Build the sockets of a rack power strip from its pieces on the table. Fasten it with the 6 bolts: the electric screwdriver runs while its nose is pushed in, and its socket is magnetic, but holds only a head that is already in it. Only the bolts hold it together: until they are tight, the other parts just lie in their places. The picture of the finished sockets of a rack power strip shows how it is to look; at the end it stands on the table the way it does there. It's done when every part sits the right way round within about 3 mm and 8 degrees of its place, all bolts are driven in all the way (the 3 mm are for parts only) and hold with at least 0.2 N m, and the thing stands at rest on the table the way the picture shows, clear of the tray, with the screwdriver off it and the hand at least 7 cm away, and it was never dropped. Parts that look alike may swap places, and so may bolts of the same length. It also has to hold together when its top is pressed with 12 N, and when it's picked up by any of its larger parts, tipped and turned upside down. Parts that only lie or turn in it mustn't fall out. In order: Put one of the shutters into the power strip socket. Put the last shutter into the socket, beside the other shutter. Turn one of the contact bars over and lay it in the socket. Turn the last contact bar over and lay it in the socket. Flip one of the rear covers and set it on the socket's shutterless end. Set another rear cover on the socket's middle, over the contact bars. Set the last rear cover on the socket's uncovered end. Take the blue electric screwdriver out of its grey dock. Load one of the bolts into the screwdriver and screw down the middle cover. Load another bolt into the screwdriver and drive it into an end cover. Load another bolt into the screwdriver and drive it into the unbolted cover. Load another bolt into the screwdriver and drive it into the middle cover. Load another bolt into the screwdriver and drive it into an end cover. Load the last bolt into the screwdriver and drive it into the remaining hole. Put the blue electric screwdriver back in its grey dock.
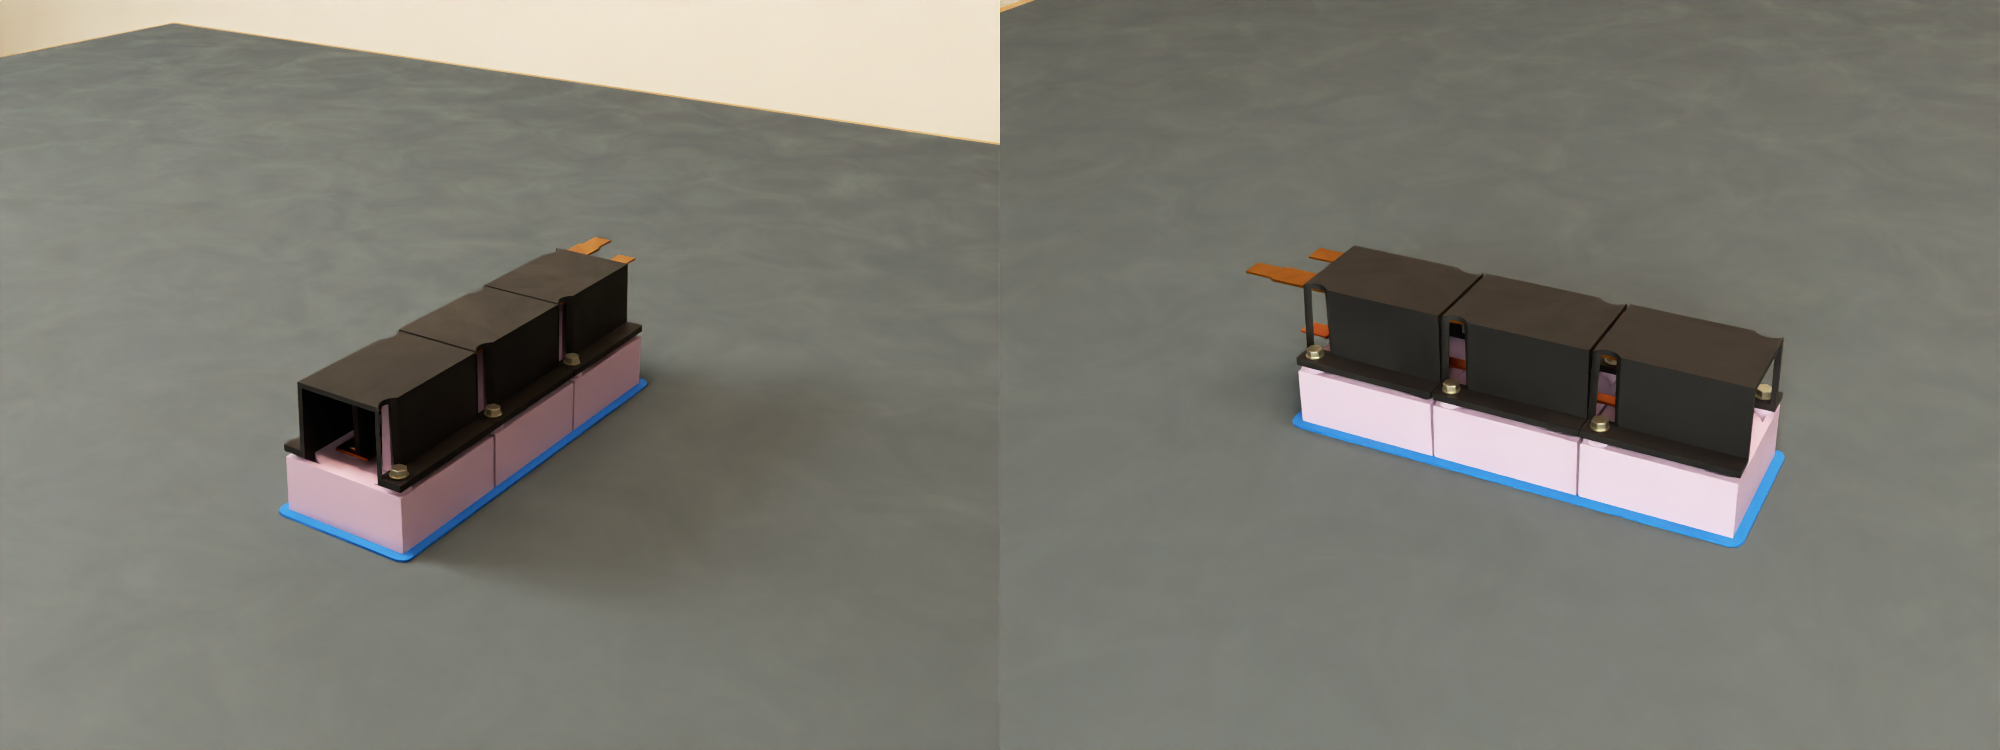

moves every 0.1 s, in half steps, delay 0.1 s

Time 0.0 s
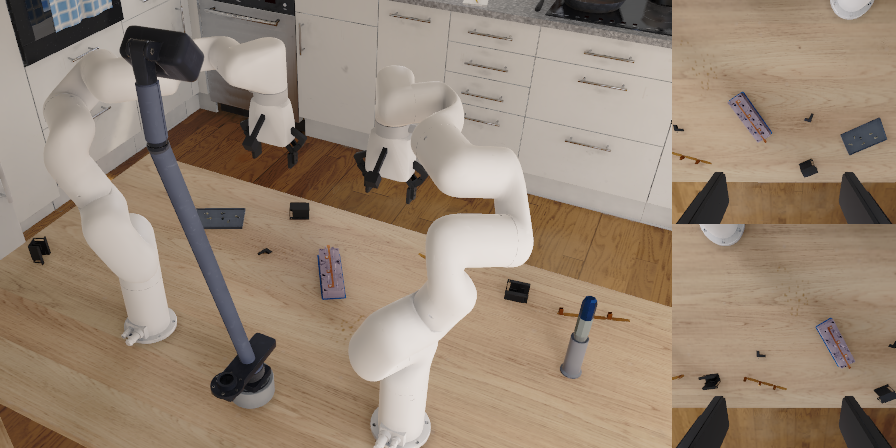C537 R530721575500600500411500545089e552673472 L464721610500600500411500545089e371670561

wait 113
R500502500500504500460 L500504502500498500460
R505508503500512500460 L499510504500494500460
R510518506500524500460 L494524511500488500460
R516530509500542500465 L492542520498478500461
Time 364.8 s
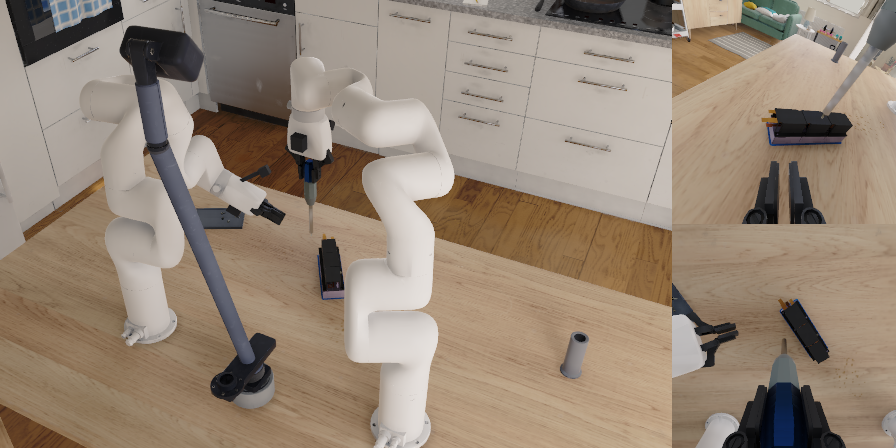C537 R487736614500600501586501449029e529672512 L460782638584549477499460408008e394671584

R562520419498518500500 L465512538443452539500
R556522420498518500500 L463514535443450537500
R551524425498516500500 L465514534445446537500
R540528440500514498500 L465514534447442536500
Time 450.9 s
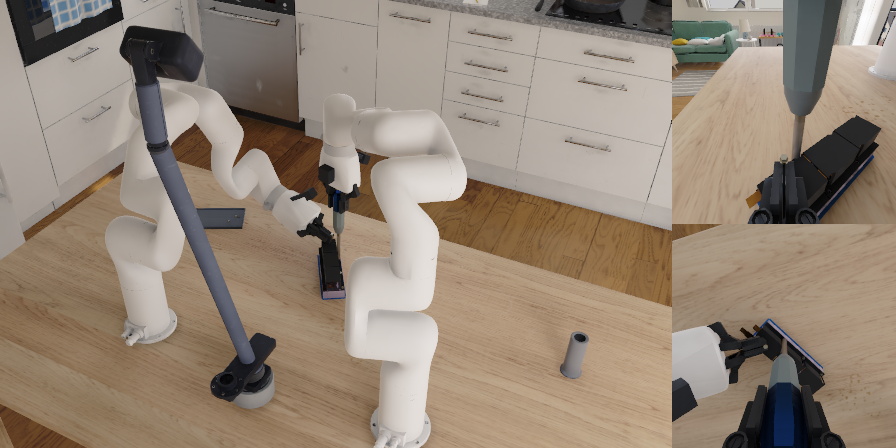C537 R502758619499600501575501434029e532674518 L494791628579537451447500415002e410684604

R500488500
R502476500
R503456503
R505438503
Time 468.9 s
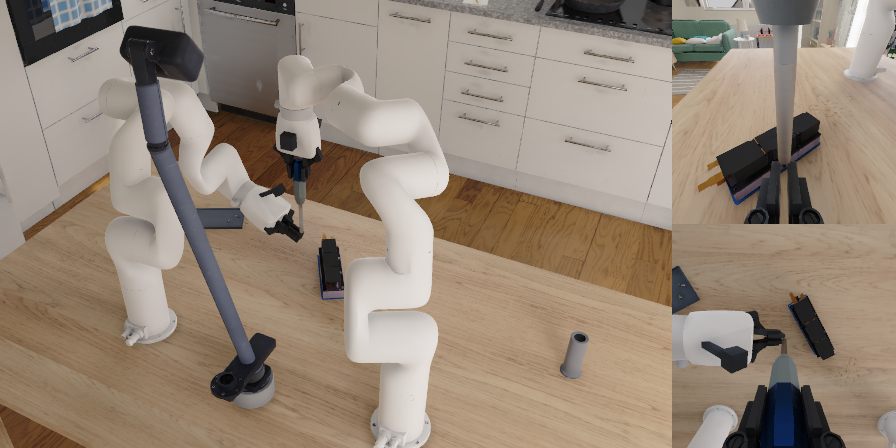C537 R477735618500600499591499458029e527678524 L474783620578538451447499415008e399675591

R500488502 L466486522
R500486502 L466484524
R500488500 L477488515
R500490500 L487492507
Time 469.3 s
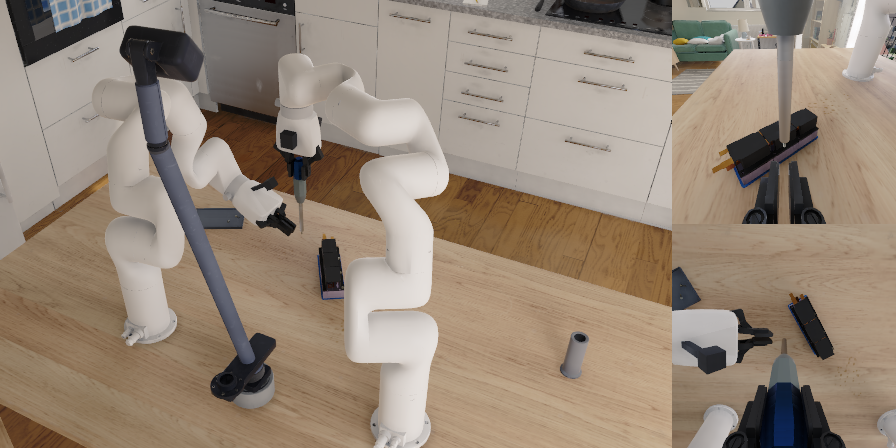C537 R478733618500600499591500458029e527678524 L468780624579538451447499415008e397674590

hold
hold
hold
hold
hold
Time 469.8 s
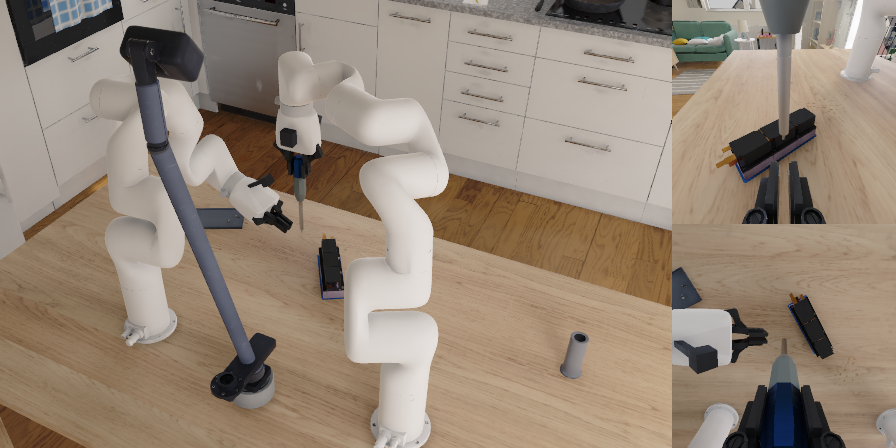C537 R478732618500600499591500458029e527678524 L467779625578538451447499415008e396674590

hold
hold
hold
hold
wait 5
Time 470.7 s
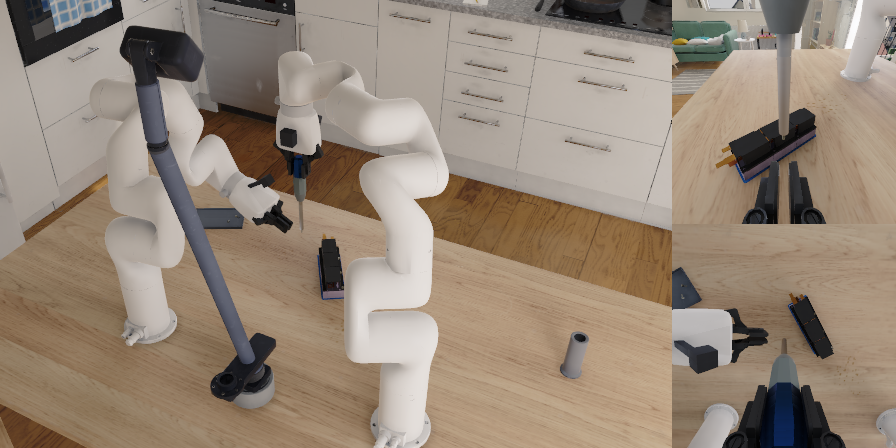C537 R478732618500600499591500458029e527678524 L467779625578538451447499415008e397674590

hold
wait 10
L500500500500500500503
R505504497500504500500 L495504505504500501500
R513514495500512500500 L490506512509502504500
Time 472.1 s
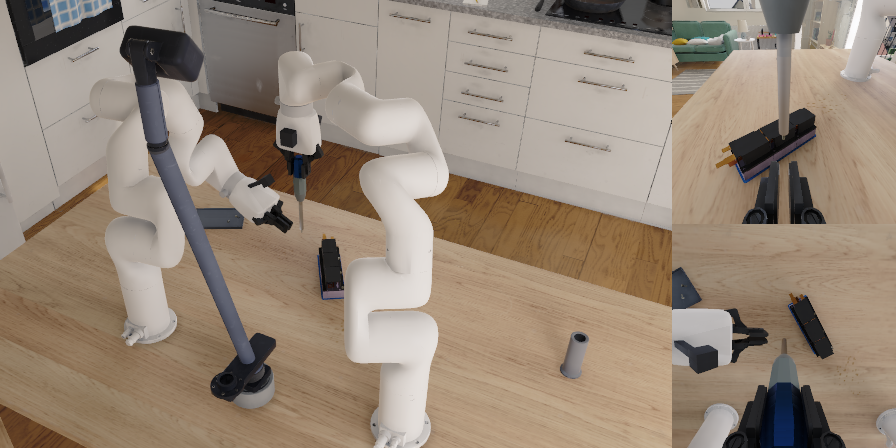C537 R478732618500600499591500458029e527678524 L467779625578538451447499415008e396674590

R533530491500522500500 L478512523520504508500
R551546489500532500500 L467518536532506514500
R555554490500534502500 L453522549542508522500
R543558491500528502500 L447524559549512526500
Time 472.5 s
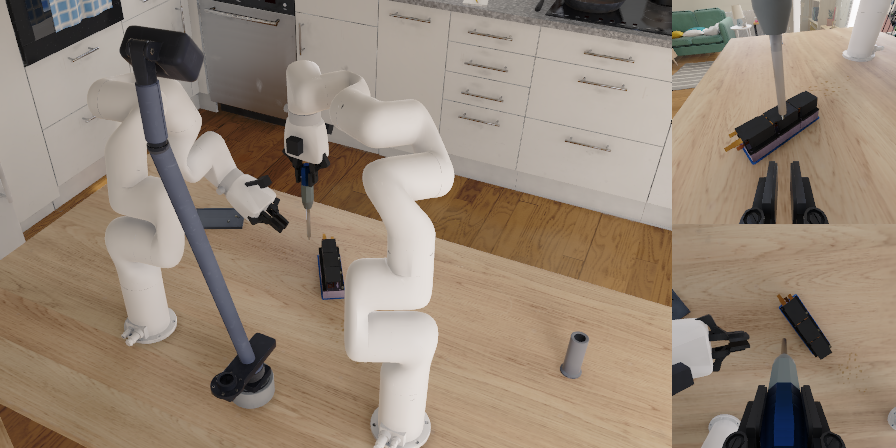C537 R485740616500600500582500442029e529675518 L462782631574552456444510418011e395672586

R523556493500518500500 L441526566554516529500
R508550498 L439528567552520532500
R500536502 L439526569550522534500
R498526500 L438528571551524536500
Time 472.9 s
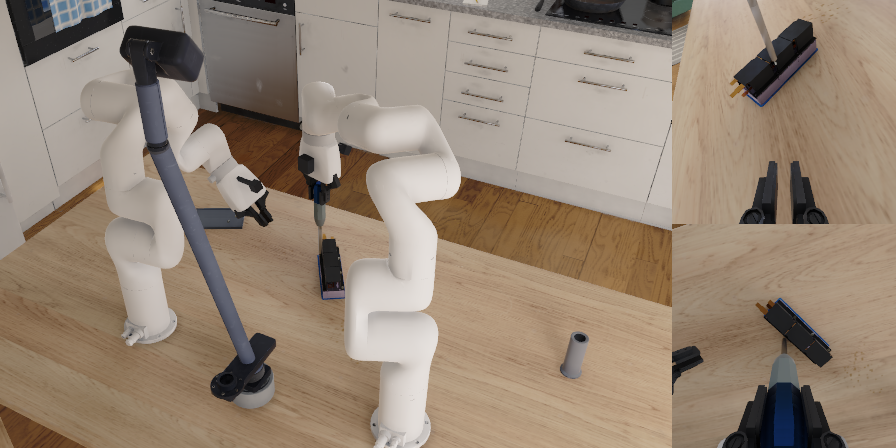C537 R490751615500600500575500434029e530674517 L449788644555579472431525432011e394671582

R498512498 L437526567547524537500
R498502498500502500500 L437524565544526540500
L435522566542528542500
L435522566538528543500
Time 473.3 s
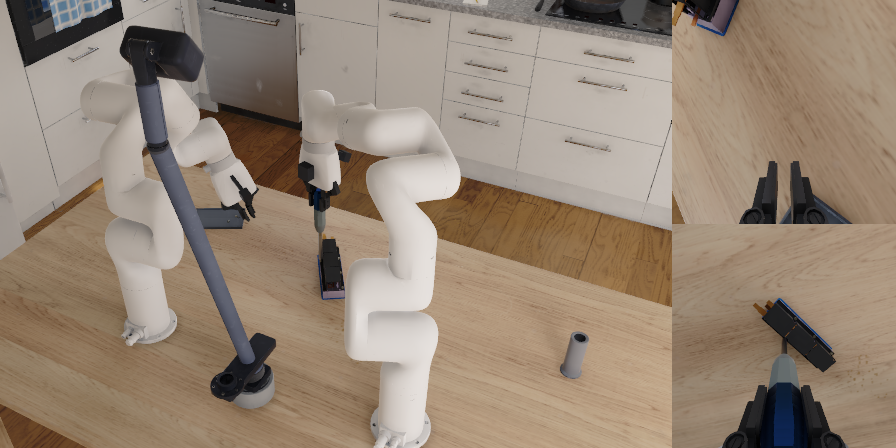C537 R489754615500600500574500433029e530674518 L435793658529596493414523455011e395671583

L438522561534526542500
L447520555529522537500
L460516540521518528500
L473512526514512519500
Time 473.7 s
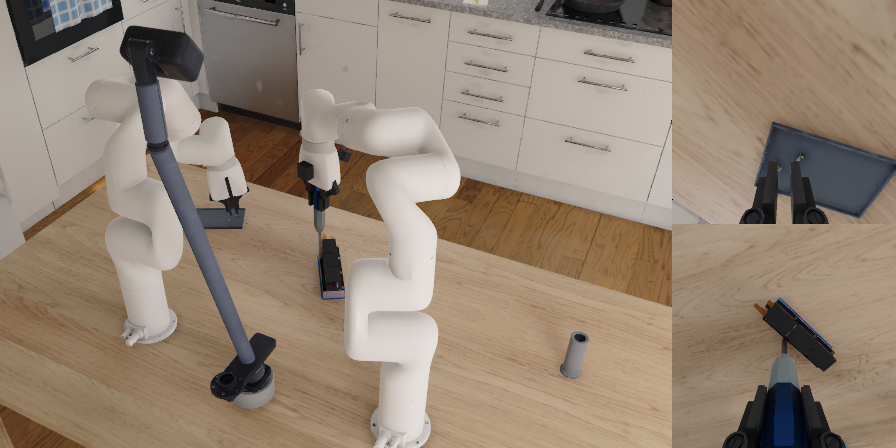C537 R489754615500600500574500433029e530674518 L423797670503599512403506475011e397673587

L487506513508506510500
hold
hold
L500500500
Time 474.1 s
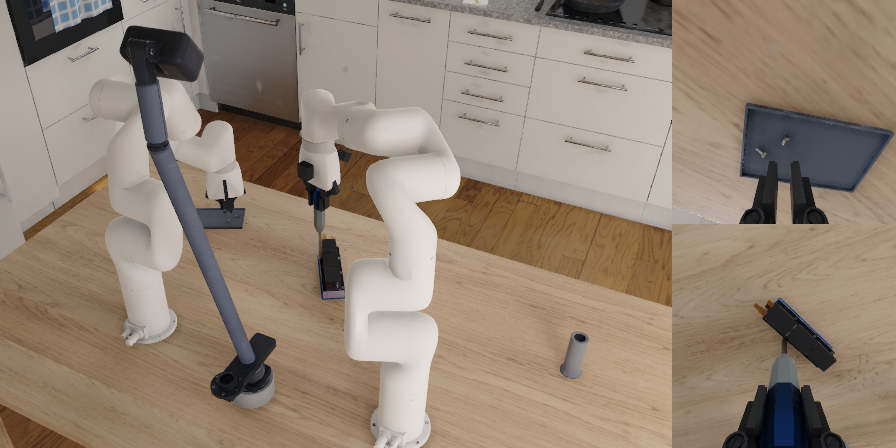C537 R489754615500600500574500433029e530674518 L421798673497599517402501479011e397673588

hold
hold
hold
hold
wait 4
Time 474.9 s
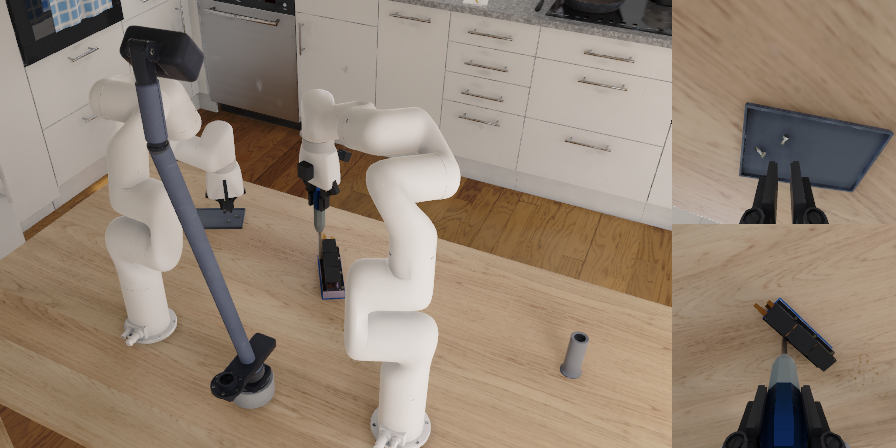C537 R489754615500600500574500433029e530674518 L421798673497599517402501479011e397673588

hold
hold
hold
hold
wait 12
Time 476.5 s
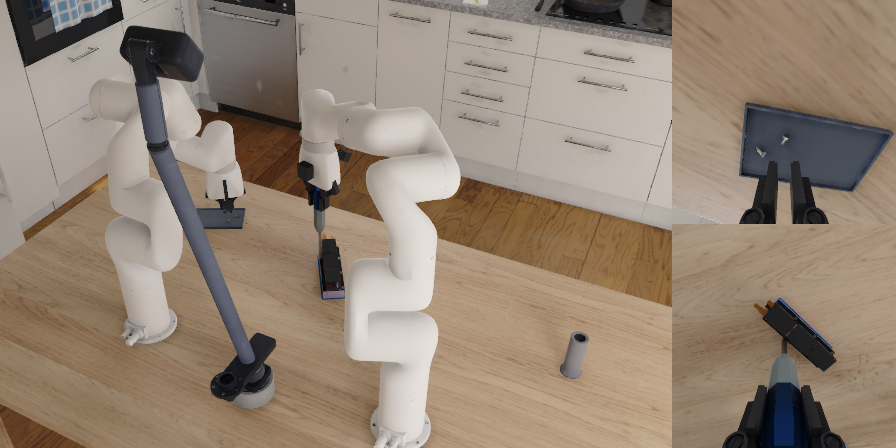C537 R489754615500600500574500433029e530674518 L421798673497599517402501479011e397673588

hold
hold
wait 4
R504500501 L500506500
R506504501 L500514500
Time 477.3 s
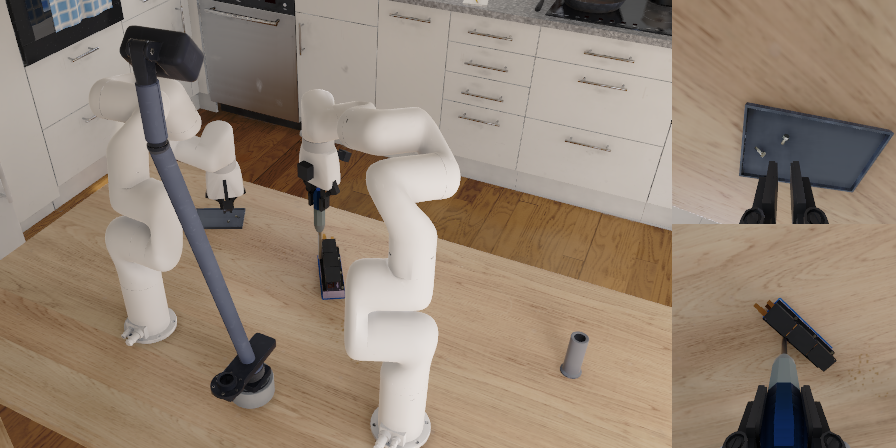C537 R489754615500600500574500433029e530674518 L421799673497599517402501479011e397673588

R508504500 L500524498
L502528498
L502528498
L502520500
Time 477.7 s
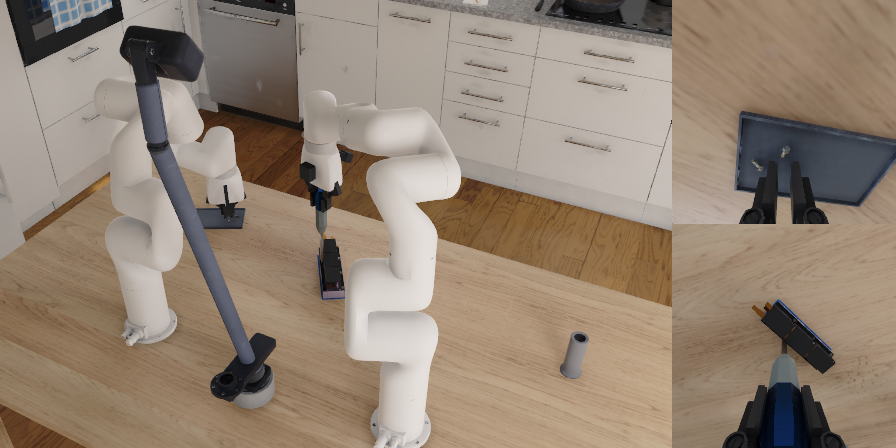C537 R491755615499600500574500433029e530674517 L421804672497599517402500479011e399675591

L500512500500500502500
L500506500
L500504500
L500504500500502500489
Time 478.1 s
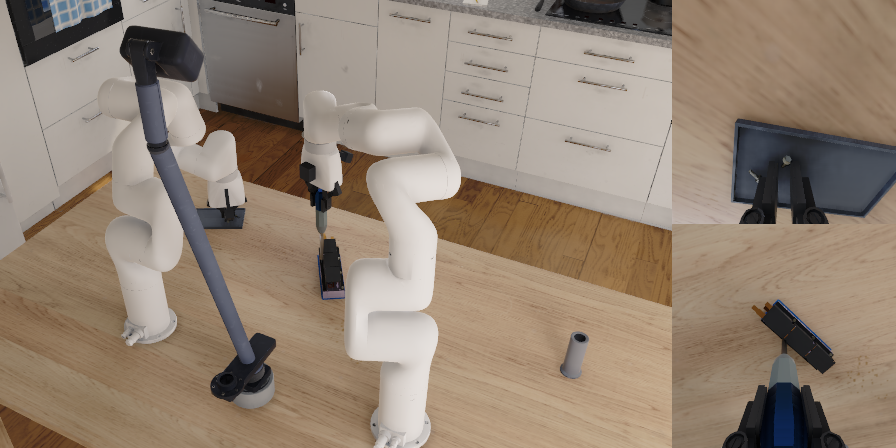C537 R491755615500600500574500433029e530674517 L421805672496599517402500479011e400675592

hold
L500504500500500500500
hold
hold
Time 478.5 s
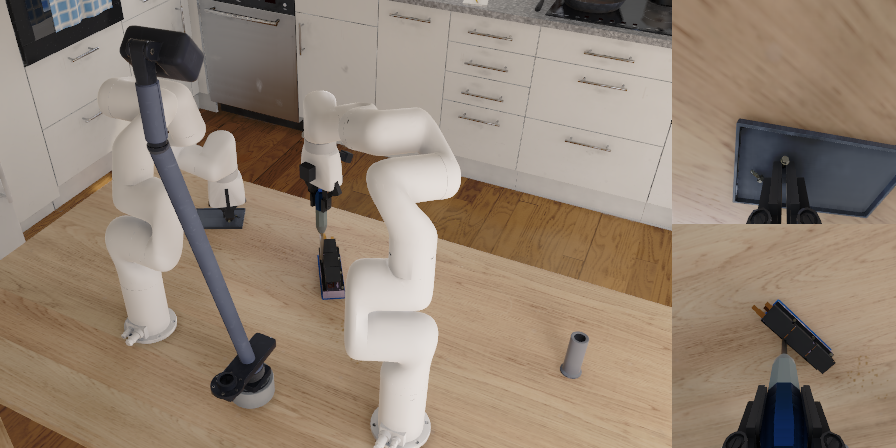C537 R491755615500600500574500433029e530674518 L421805673496599517402500479002e400675593

L498498498
hold
L500504500
hold
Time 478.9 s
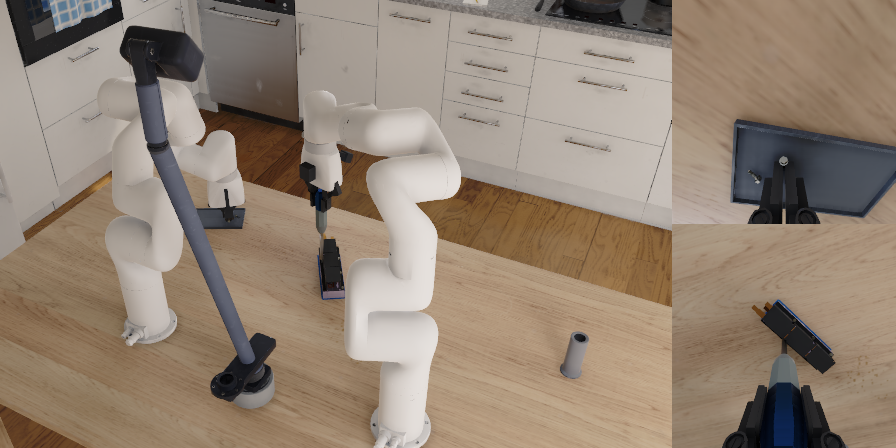C537 R491755615500600500574500433029e530674518 L421805672496599517402500479002e400675592

hold
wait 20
R500500500 L500500500
R500502500 L498494500
R502504498 L498482500
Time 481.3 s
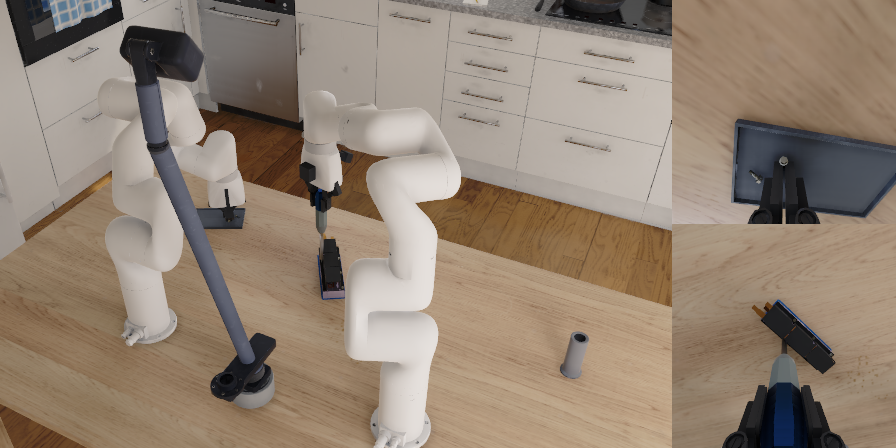C537 R491755615500600500574500433029e530674518 L421805672496599517402500479002e400675592

R500504498 L501468504
R500502500 L501468504
L500476500
R500502502 L498486498
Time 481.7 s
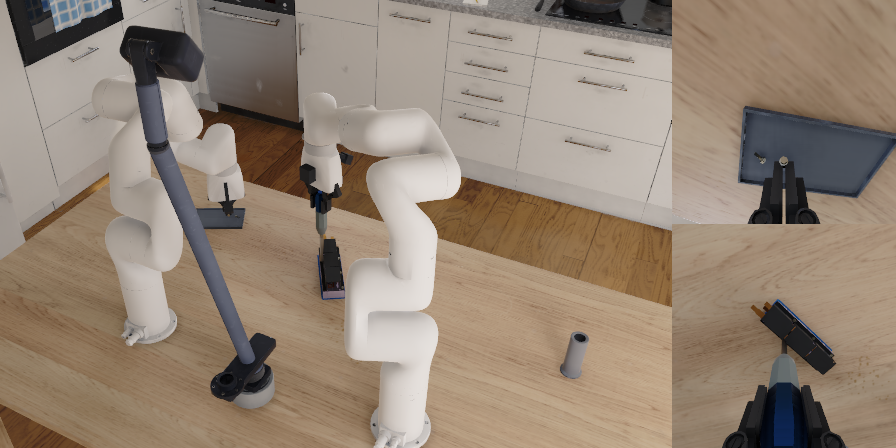C537 R491756615500600500574500433029e530674518 L421800673496599517402500479002e398674589

R500504500
R500504500
hold
hold
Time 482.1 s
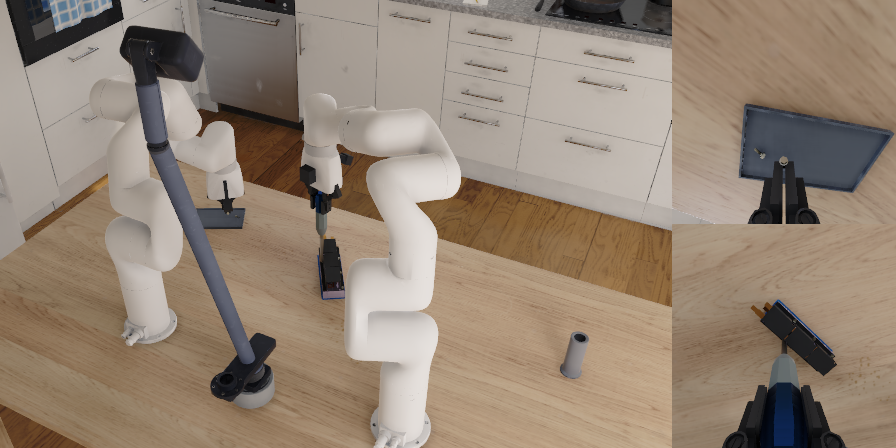C537 R491756615500600500574500433029e530674518 L421799673496599517402500479002e397673588

hold
R500502500
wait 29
R500504500
R500506500
R500508500
hold
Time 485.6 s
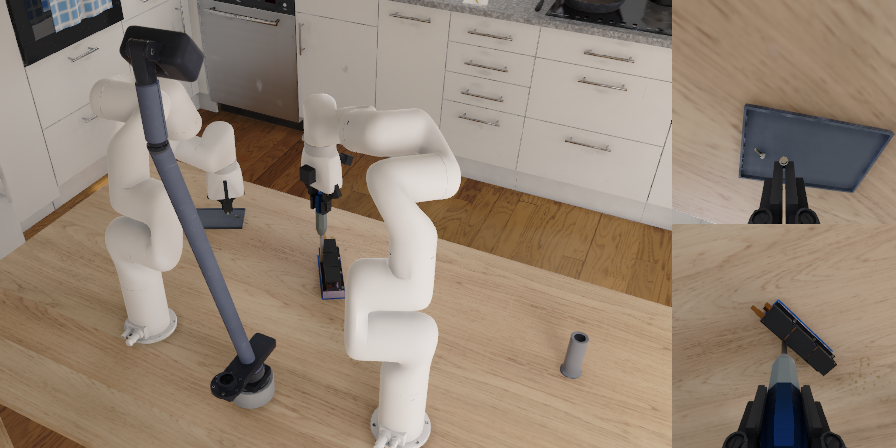C537 R491757615500600499574500433029e530675518 L421799673496599517402500479002e397673588

R500508498
hold
hold
R502508498
hold
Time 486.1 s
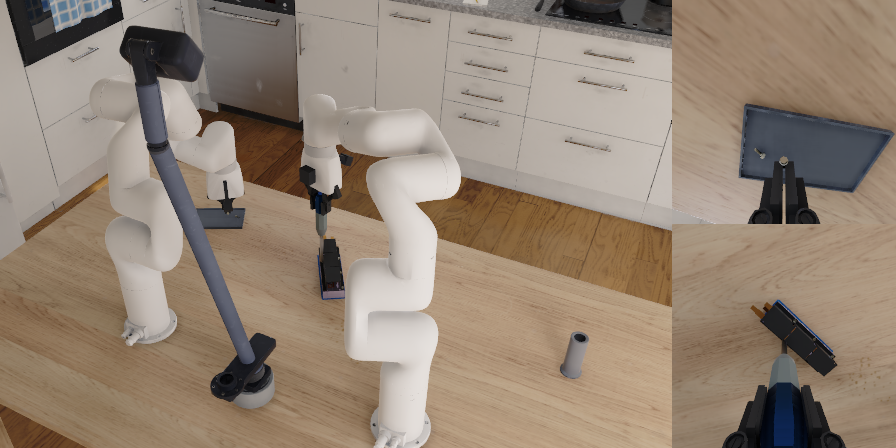C537 R490757615500600500574500433029e530674518 L421799673496599517402500479002e397673588

R501508496
hold
hold
hold
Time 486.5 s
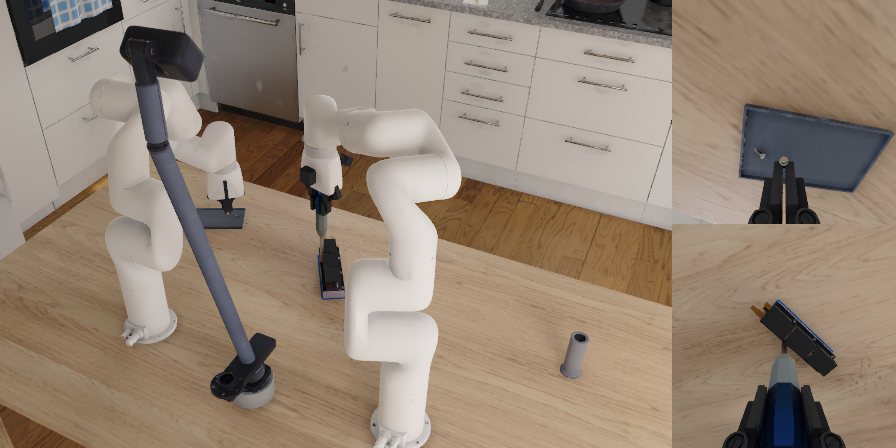C537 R491757615499600500574501433029e530674517 L421799673496599517402500479002e397673588

hold
hold
R500508498 L507498496497498497500
L516494490496496493500
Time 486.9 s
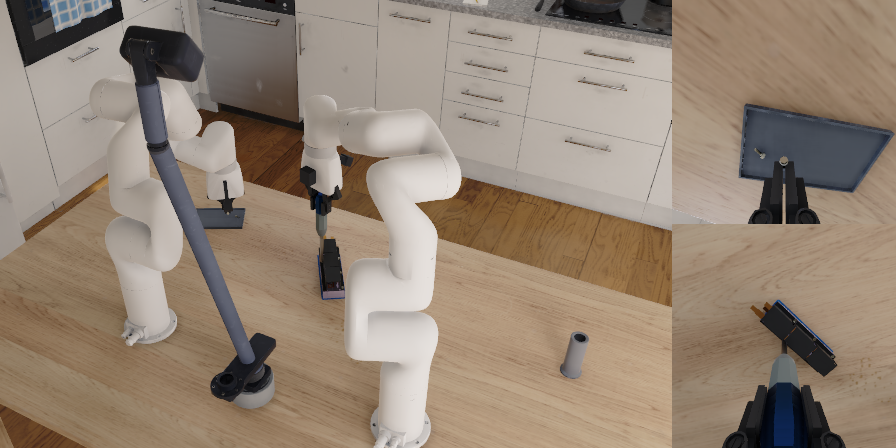C537 R491757615499600500574501433029e530674517 L421799673496599516402500479002e397673588

R500510498 L533488481490492484500
L548484467485486477500
L564478457477480470500
L577472448472476465500
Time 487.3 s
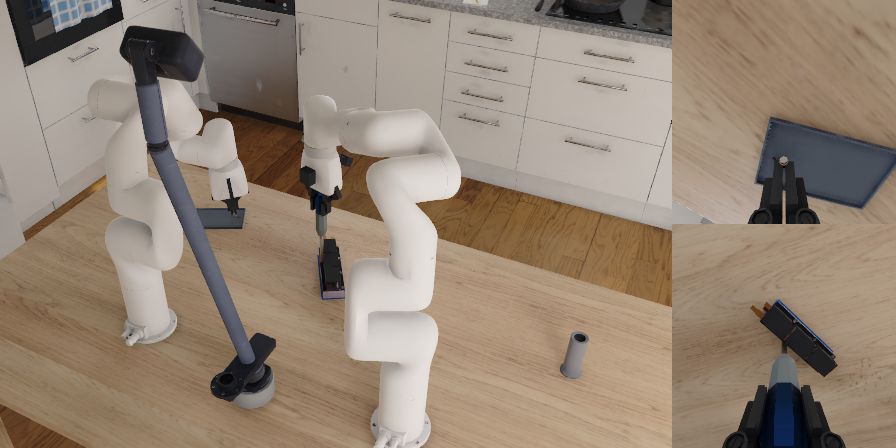C537 R491757615500600500574500433029e530674517 L429796668508599509405510471002e396672585

L586472442467476462500
L591470441465476463500
R502510498 L590474441464476465500
L588476442462478465500
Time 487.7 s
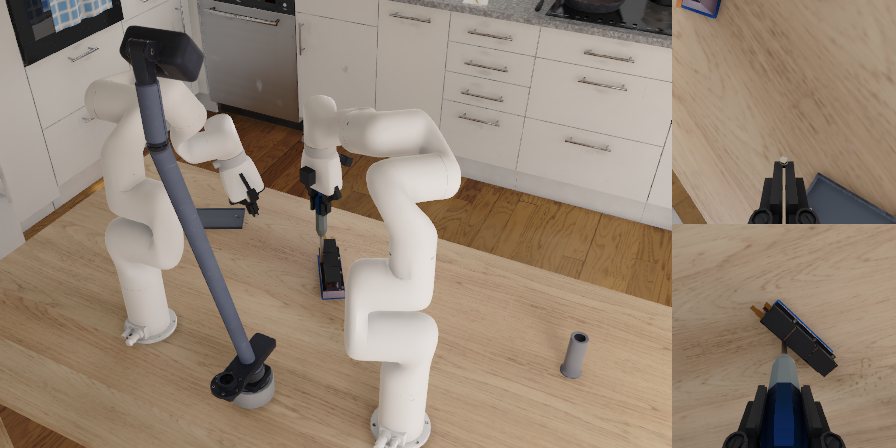C537 R491757615500600500574500433029e530674517 L447790656533594490417524450002e396671582

L586480442458478466500
L586484444456478467500
L588490442454480469500
R500510498 L586492444452482470500
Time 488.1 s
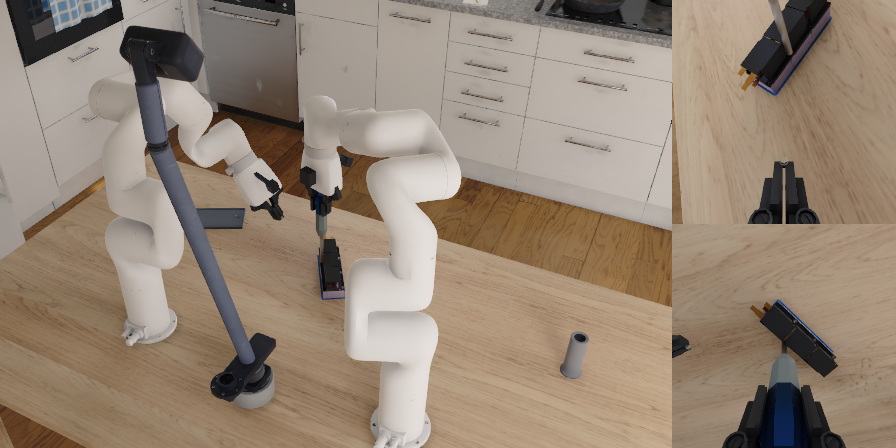C537 R491757615499600500574501433029e530674517 L465786644556578472432524431002e398673586

L584496443450484470500
L582498445449486472500e531526546
L583504447452488476500
L580508452459492480500
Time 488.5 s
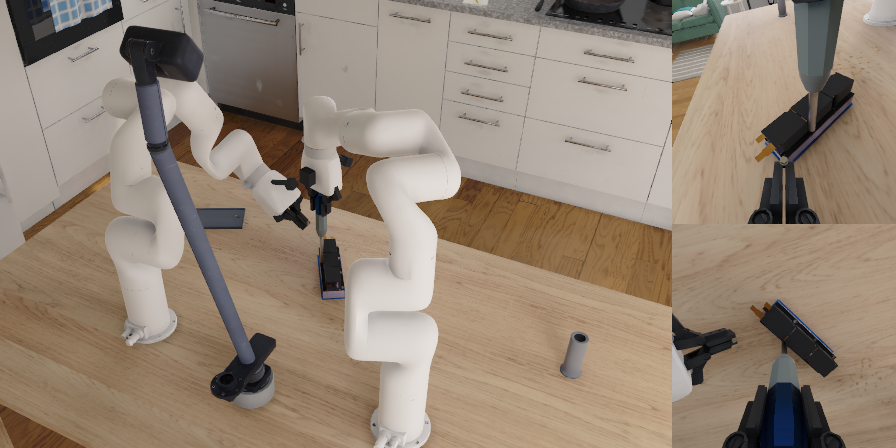C537 R490758615500600500574500433029e530674518 L483785632573552456444510418002e404678595

L561518462470494486500
L543528474484498493500
L520530487
L507520492
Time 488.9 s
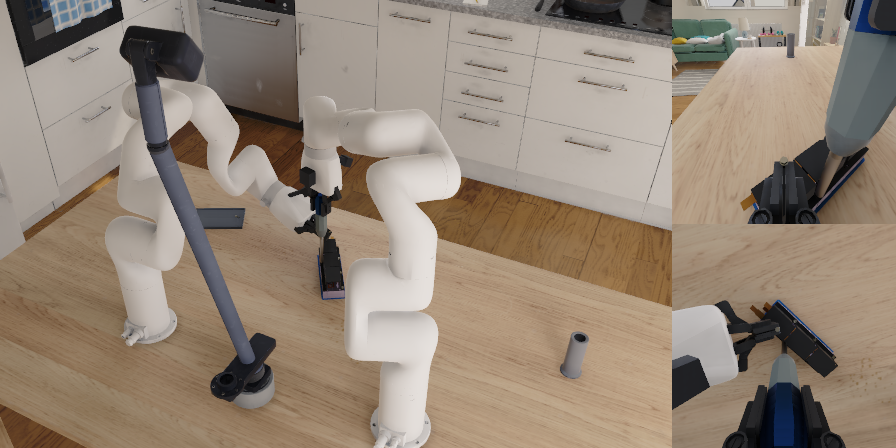C537 R490758615500600500574500433029e530674518 L494789626578537450447499415002e408683603

L498510498
L495506497
R502510498
L498502500
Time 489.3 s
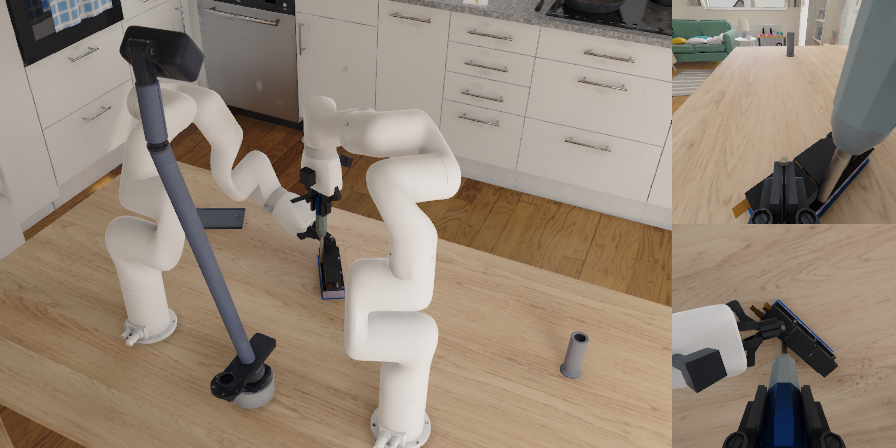C537 R491758615500600500574500433029e530674518 L494791625578537451447499415002e409683603

hold
hold
hold
R500510498
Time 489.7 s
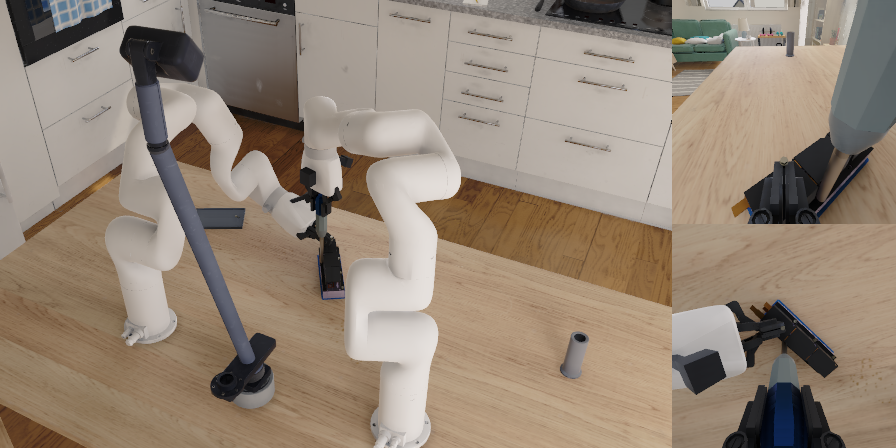C537 R491758615499600500574501433029e530674518 L494791625578537450447499415002e409683603

hold
hold
hold
hold
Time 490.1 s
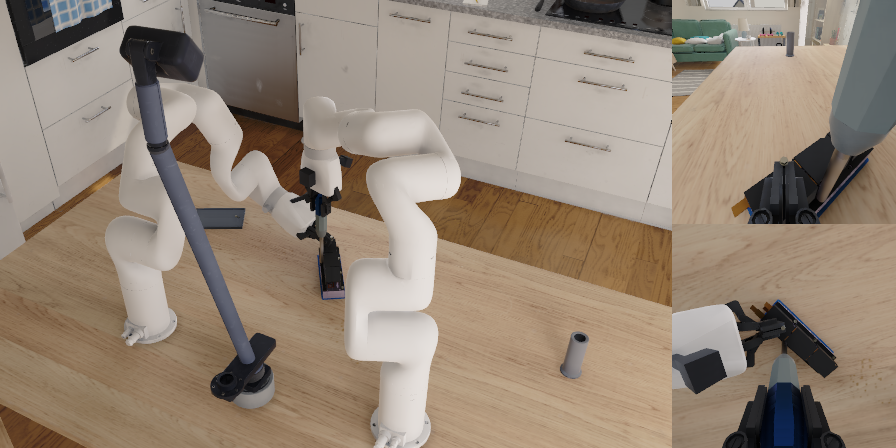C537 R490758615500600500574500433029e530674518 L494791625578537450447499415002e409683603

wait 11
R502508498
R502504498 L500502500
R502498498
R500494500 L500504500
R498484500
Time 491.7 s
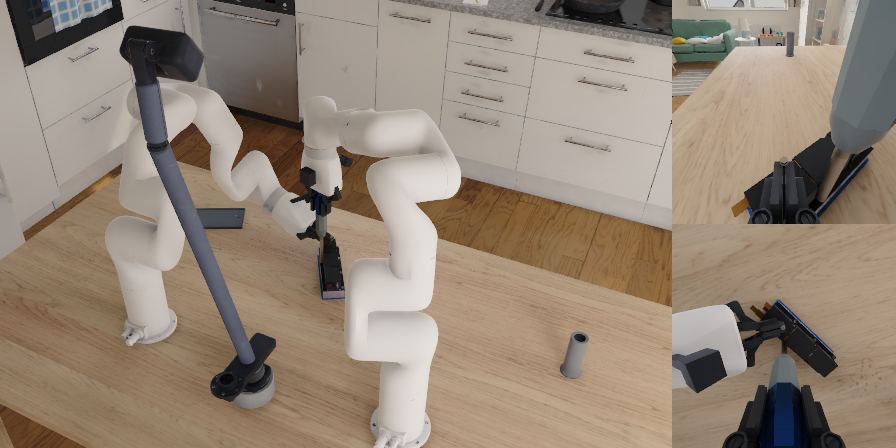C537 R491757615499600500574501433029e530674517 L494791625578537450447499415002e409683603

R496470501
R496446499
R497430503 L500502500
R498422502 L500496502
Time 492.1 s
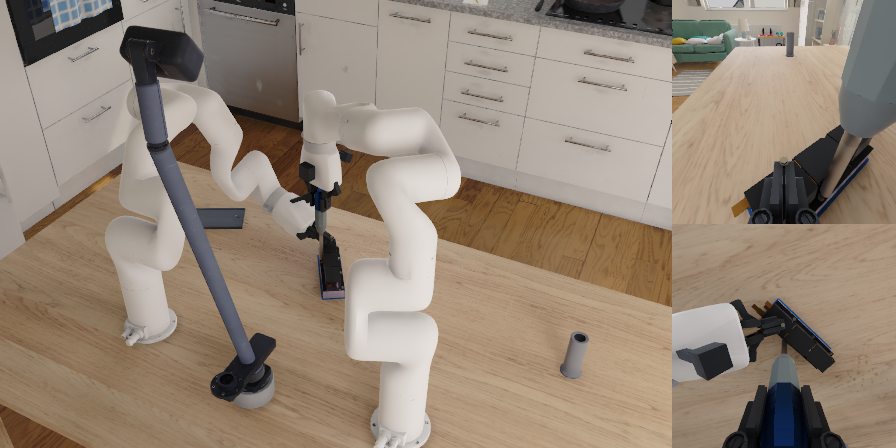C537 R490751615500600499574500433029e530674516 L494791625578537450447499415002e409683603

R497416503502502500500 L498490502
R484426501502506500500 L487486497
R467444501500512500500 L471490490
R455472500498518500500 L457494483
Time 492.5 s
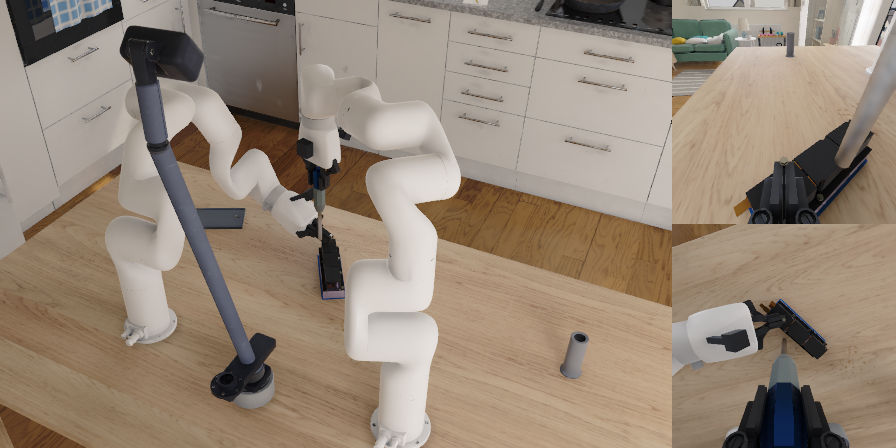C537 R488735615499600500572501431029e529674517 L492789624578538451447499415002e407681601

R449488501500520500500 L453498480500500498500
R457498499500516500500 L452502478
R469502501500510500500 L451504480
R488500503 L455502483
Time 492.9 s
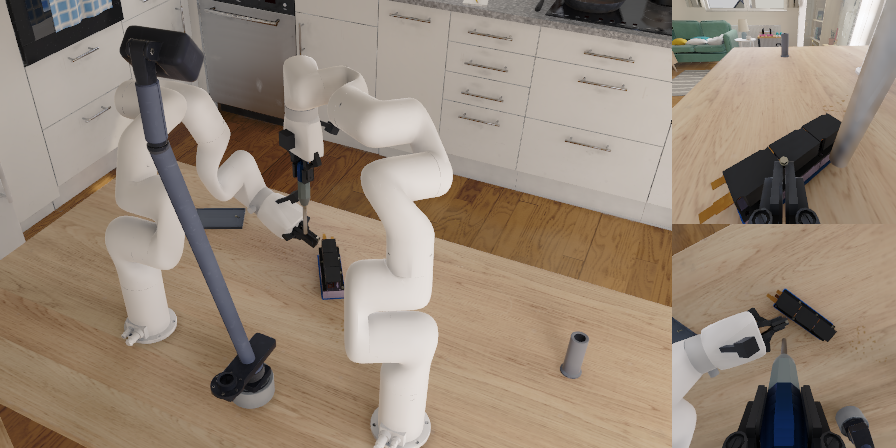C537 R479733615500600500563500422029e527676520 L483789620579537451447500415002e403678597

L462500486
L471500490
R500498500 L480500492
L490500494
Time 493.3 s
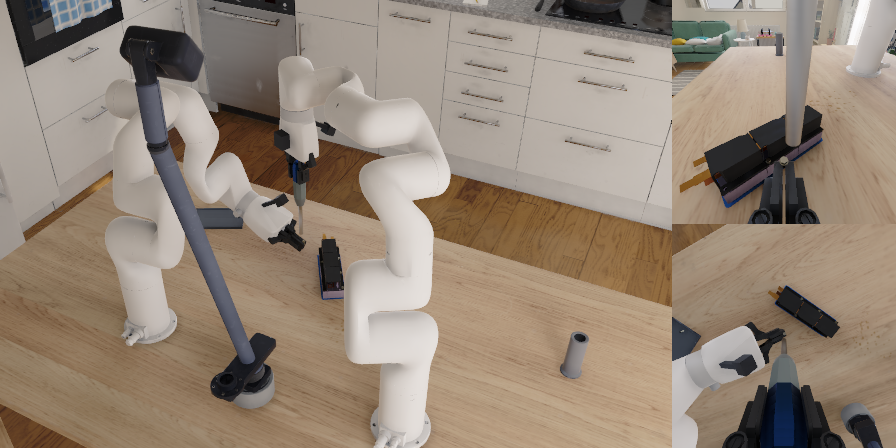C537 R478734615499600500562500422029e527676520 L475789618579537451447500415002e401677595

hold
hold
hold
hold
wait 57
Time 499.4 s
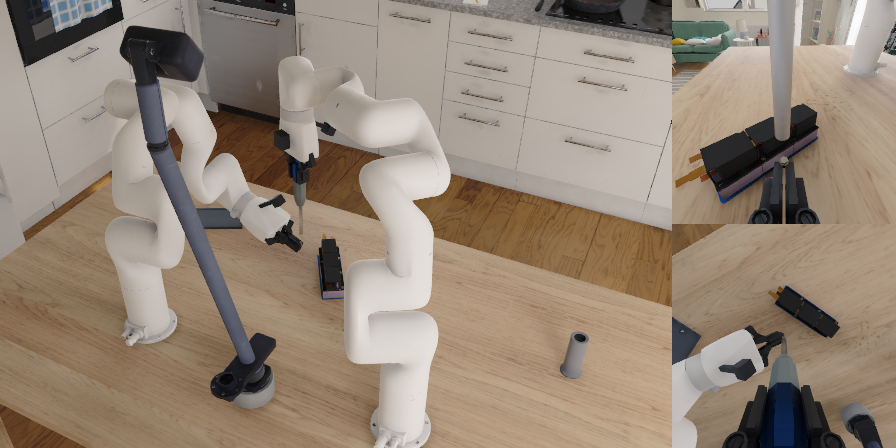C537 R478734615500600500562500422029e527676520 L474789617579537451447500415002e401677595

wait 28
L500494500
L504472501
L505458503
L505470503
L500490500
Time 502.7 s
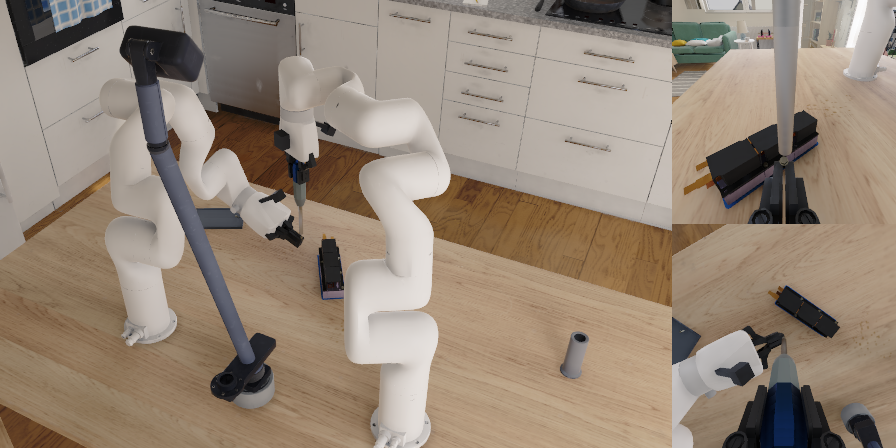C537 R478734615500600500562500422029e527676520 L475783618579537451447500415002e399674591

hold
hold
L500500500
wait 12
L500500498
L499500496
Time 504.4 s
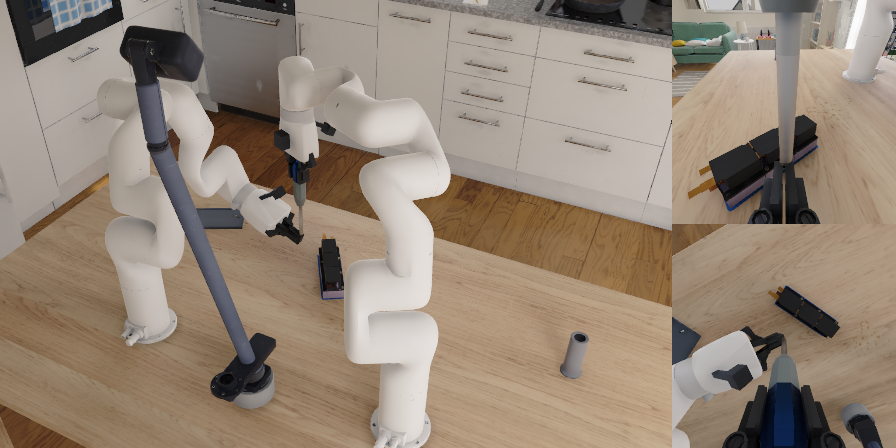C537 R478734615499600500562500422029e527676520 L475783617579537451447500415002e399674591

hold
hold
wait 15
L500498500
L500494500
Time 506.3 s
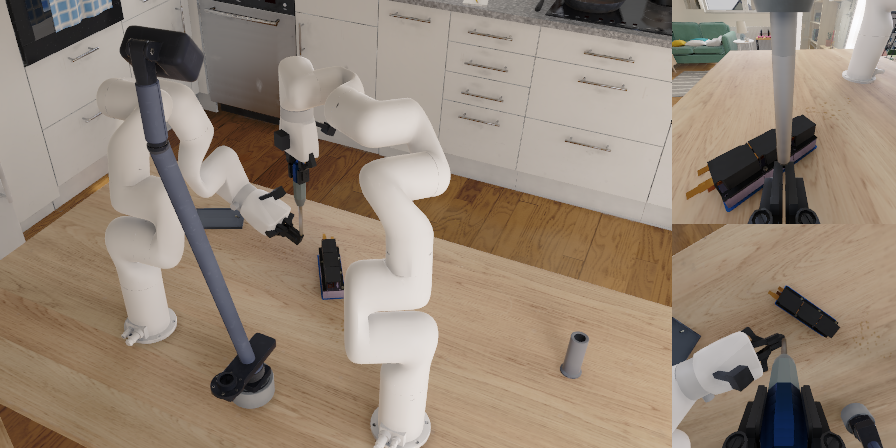C537 R478734615500600500562500422029e527676520 L475783617579537451447500415002e399674590

L500494500
R500500500500498500500
R498502500500486500500
R500502500500472500500
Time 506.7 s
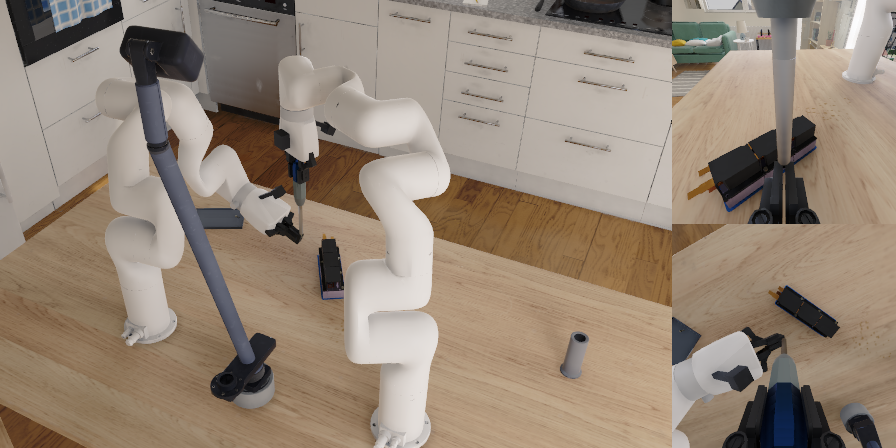C537 R477733615500600500565500424029e527676520 L475782617579537451447500415002e398674590

R500502500500464500500
R500502500500462500500
R500502498500460500500
R500502498502462500500
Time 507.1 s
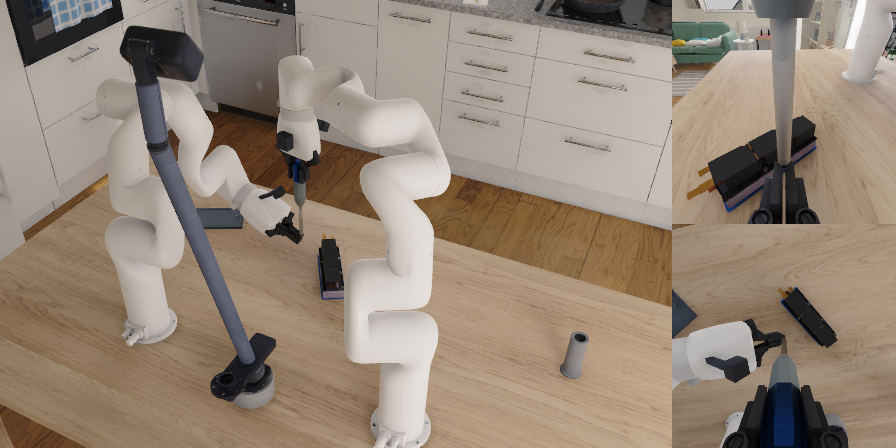C537 R477733615500600500583500445029e527676521 L475783617579537451447499415002e399674590

R500502500500462500500
R500502500500466500500
R500502500500486500500 L500496500
R500502500500508500500
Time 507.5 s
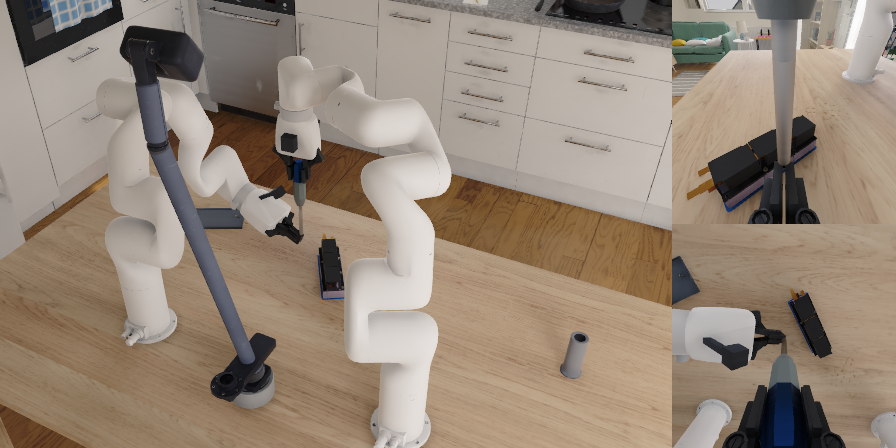C537 R478733615500600500593500464029e527676521 L475782617579537451447500415002e399674590

R500502500500512500500
hold
hold
hold
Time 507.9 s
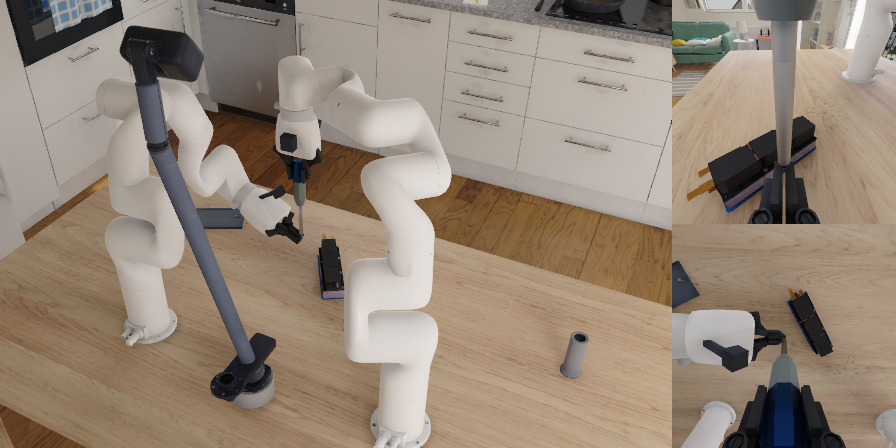C537 R478734615500600500591500459029e527676521 L475782617579537451447500415002e398674589

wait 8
L498500502
hold
hold
R500500500500494500500
